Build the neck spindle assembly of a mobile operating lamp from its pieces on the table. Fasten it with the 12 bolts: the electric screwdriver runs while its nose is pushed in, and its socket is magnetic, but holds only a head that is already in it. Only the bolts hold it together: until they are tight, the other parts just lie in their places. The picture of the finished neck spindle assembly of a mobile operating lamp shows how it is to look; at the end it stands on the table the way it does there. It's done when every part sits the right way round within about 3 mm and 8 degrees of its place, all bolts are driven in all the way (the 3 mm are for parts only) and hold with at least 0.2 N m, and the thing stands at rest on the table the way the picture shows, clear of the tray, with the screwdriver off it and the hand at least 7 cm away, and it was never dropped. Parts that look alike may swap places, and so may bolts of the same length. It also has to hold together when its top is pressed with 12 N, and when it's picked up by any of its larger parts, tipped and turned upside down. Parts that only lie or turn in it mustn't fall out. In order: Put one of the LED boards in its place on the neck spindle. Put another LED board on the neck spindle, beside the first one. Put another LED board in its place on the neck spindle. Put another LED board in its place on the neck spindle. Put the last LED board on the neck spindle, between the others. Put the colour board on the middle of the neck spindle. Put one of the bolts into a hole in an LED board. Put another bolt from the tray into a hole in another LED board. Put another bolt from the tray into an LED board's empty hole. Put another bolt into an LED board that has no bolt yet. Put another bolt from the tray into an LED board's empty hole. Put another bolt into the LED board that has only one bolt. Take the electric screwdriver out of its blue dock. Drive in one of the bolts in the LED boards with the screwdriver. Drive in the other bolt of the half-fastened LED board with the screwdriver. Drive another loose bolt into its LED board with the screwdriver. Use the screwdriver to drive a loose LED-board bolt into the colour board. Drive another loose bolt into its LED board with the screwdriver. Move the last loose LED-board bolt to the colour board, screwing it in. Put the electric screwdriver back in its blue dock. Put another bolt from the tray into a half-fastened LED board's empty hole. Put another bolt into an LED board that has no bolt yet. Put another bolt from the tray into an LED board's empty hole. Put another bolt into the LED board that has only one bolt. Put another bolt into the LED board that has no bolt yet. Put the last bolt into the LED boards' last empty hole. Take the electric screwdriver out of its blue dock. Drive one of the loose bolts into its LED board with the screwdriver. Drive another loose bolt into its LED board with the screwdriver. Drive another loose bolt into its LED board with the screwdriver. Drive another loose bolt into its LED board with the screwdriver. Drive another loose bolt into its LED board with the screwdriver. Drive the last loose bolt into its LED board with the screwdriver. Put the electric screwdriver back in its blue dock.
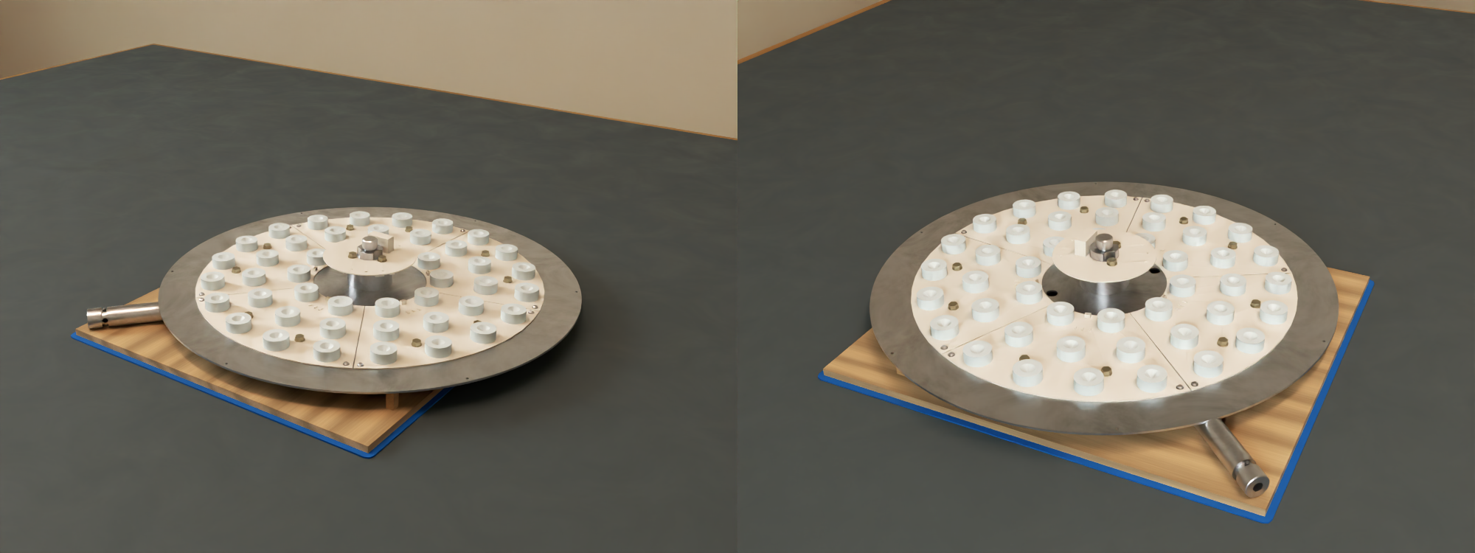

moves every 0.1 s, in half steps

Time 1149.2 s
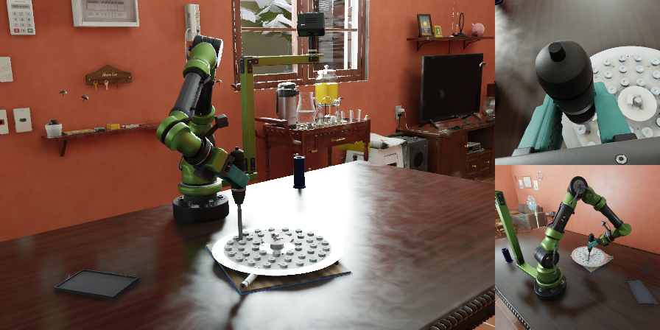C513 R492577549559561553567499426036e473499581

R503494502
R502490501
R502492501
hold
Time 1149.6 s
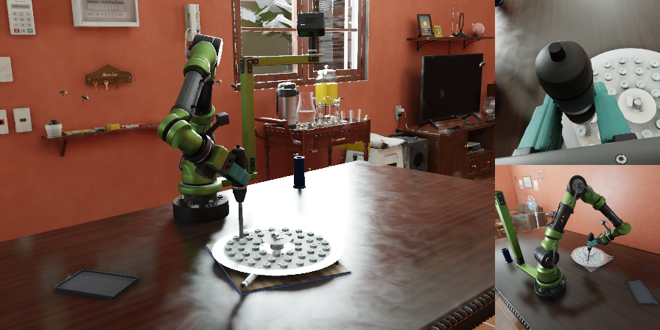C513 R493576549559561553567499426036e473499582

R500498500
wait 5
R500496500
R500490500
R502486501
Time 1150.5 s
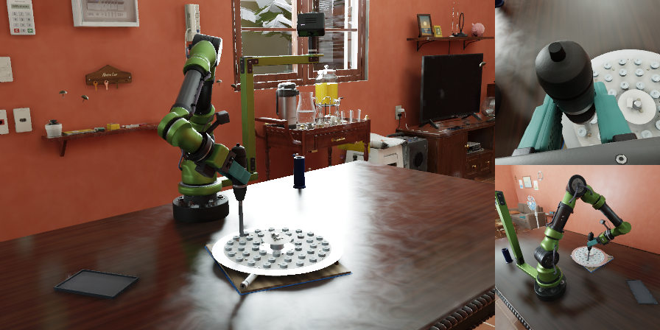C513 R493575549559561553567499426036e473498583

R503490502
R505496504
hold
R502498501
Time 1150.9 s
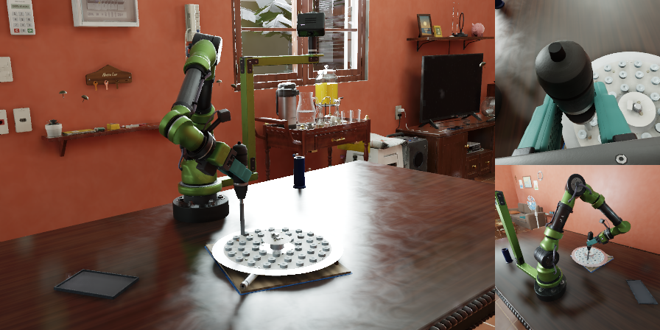C513 R494574550559561553567499426036e473498584

hold
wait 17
R497494500
R496486499500500497500
R488482496500498490500
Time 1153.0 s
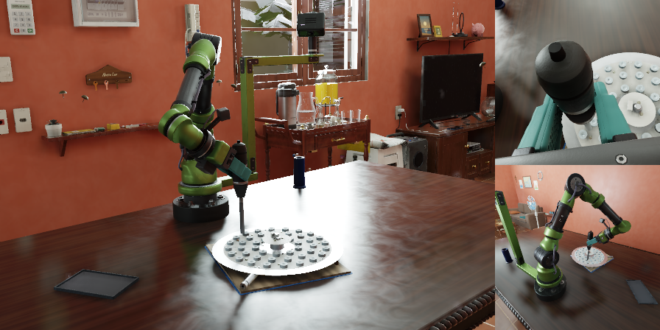C513 R493573550559561553567499426036e472497584

R475488493502496481500
R461498492504494475500
R455504490505494471500
R450508489503494467500
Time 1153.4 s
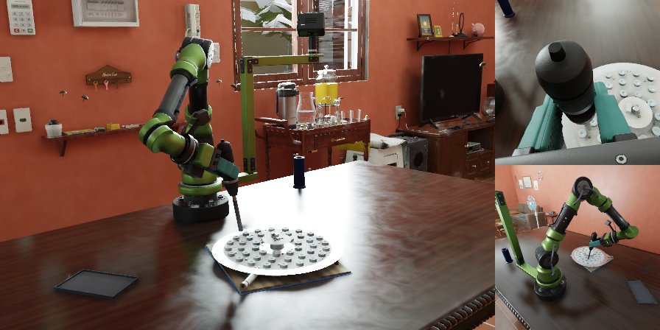C513 R486572548567548557569489429036e466501577

R449512490504494465500
R449514493504494465500
R451516494502496466500
R454518494502498468500
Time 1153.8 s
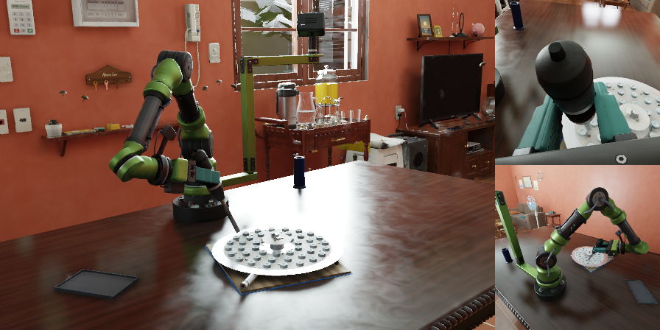C513 R475575546574528561567472431036e452509567

R459520491501498473500
R466520491502498478500
R477518494502498484500
R487514497500500490500
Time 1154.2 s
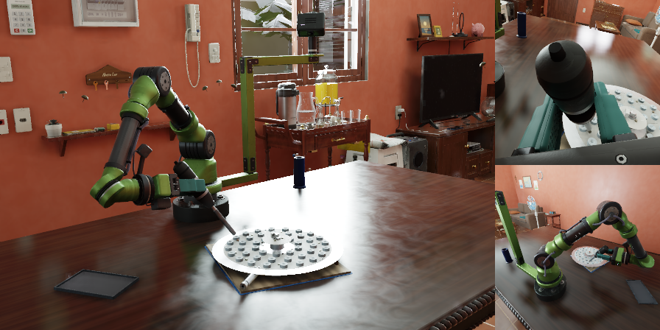C513 R467579545577514562562462432036e440517562

R494508498
hold
hold
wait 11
R502500501
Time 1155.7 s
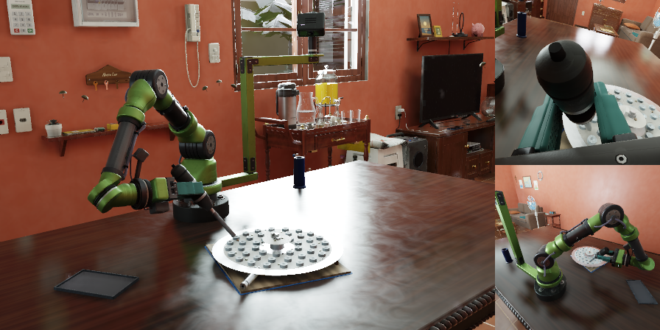C513 R466581544577514562561461432036e439518562

R504502501
R504504501
R504504501
R504504501
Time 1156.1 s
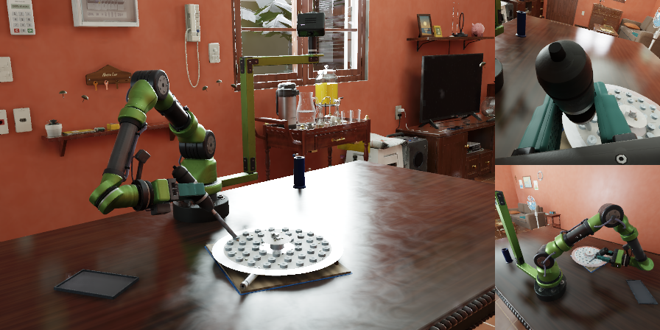C513 R467581545577514562561460432036e440519561

R504504501
R503504500
R503504500
R503504500
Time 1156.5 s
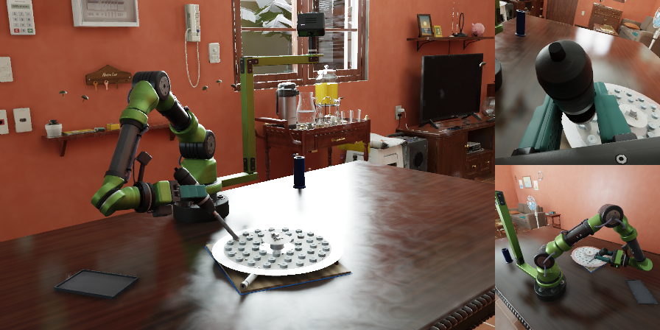C513 R468583545577514562561460432036e440519561

R503502500
R502502501
R503502502
hold
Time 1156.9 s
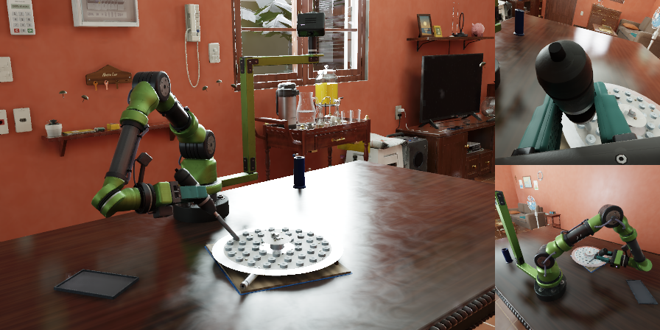C513 R468583545578513561561460432036e441519560

R503502502
hold
hold
R500502503
hold
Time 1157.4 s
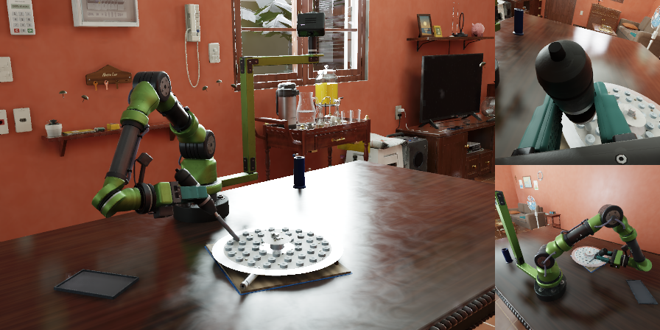C513 R468583545578513561560459431036e441519560

hold
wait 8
R503498500
R501496498
hold
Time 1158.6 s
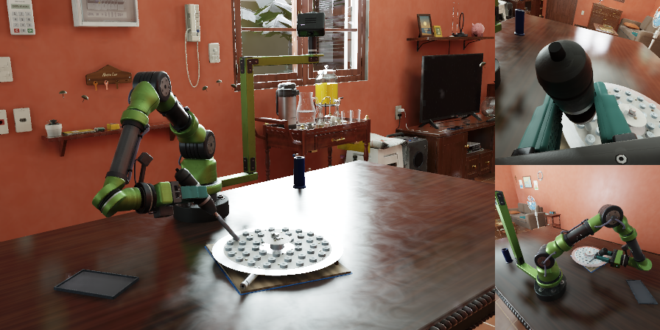C513 R469583544577514562561460432036e441519560

R498496499
R496494499
R496494499
R496494499
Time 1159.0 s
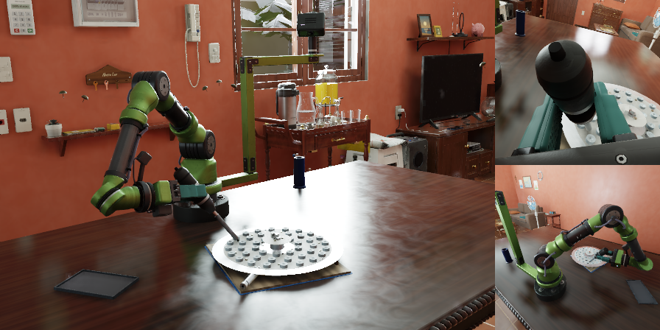C513 R468582544577514562561461432036e440519561

R496492499
R496492499
R496490499
R496490499
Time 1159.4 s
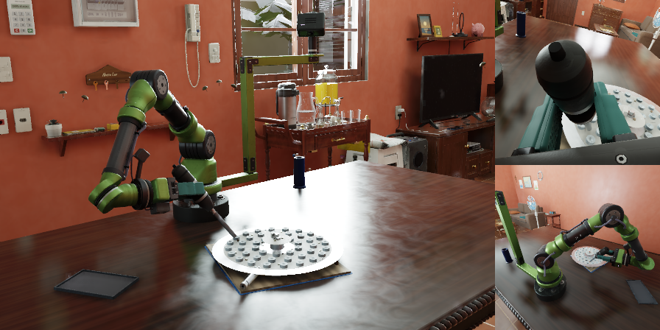C513 R467580544577514562561461432036e439519562

R496490499
R496492499
R496494499
hold
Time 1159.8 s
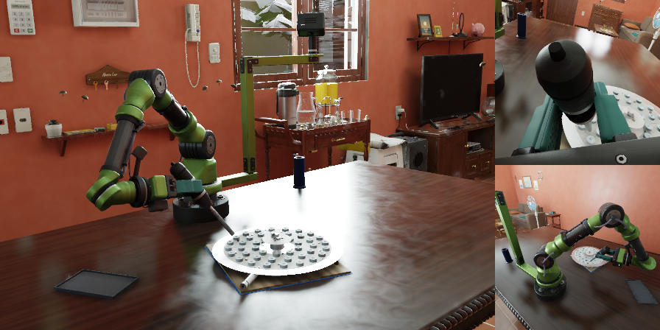C513 R466579544577514562561461432036e438518562

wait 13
R502496501
R509488502502500504500
R516482502501500511500
R529480505498500519500
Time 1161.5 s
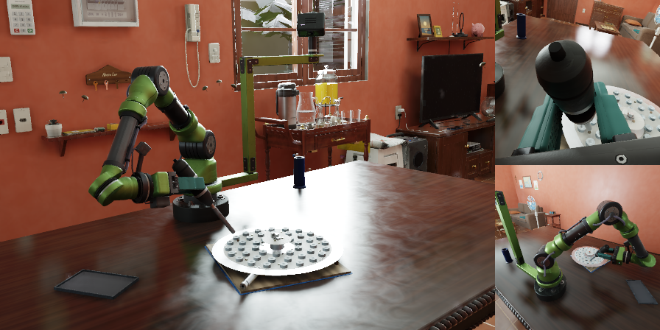C513 R468577544577517562563464431036e441515564

R539478508499502524500
R547480511498502529500
R551484510498502532500
R552486508500504533500
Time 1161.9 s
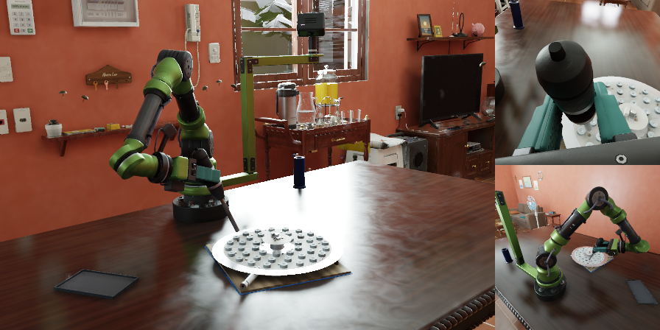C513 R478573546572534560569477431036e456506570

R549488508498506532500
R544490512498506532500
R541494512497506530500
R540498511497506526500
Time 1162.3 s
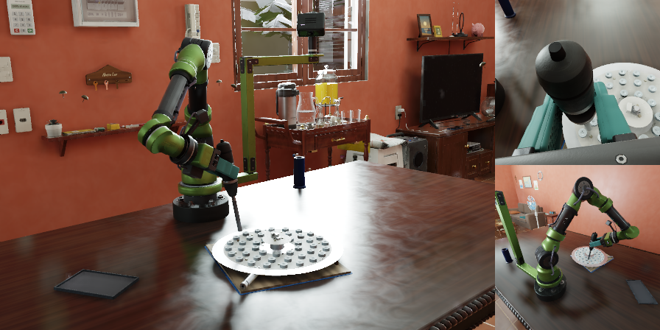C513 R488572548564552556569492428036e468500579

R534502509500504520500
R523506506499504514500
R515508504498504509500
R506504502499502504500
